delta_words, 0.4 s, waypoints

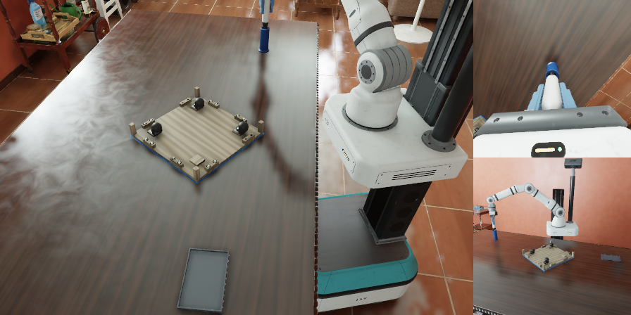R 123 596 1527, -1 100 0, 90 1 43, 30. Base. Camera 776, 0 68 73, 100 0 0

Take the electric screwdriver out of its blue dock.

R left 3 up 73 near 7 ccw 1 close 30 B500500500
